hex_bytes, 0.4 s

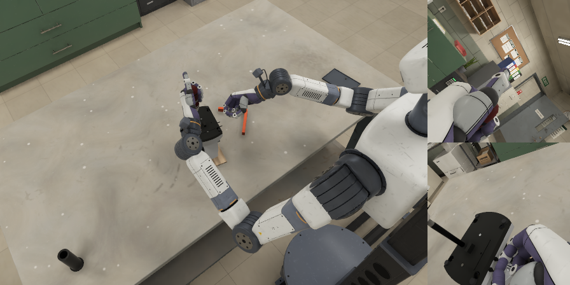R -5 946 780, -56 49 -67, -63 27 72, 0, tips 18 41 106, 19 52 107, 6 44 68, -10 42 60, -22 40 55. L -71 781 790, 69 -17 71, 73 13 -67, 0, tips 68 -94 79, 22 -39 77, 5 -36 73, -11 -34 69, -29 -44 74. Base. Camera 1165, -5 81 58, 100 6 0

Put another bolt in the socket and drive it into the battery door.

800800800800800800FF38008008008008008008008008008008008008008008007E7808802800800800FFF800800800800800800800800800800800800800800800800800800
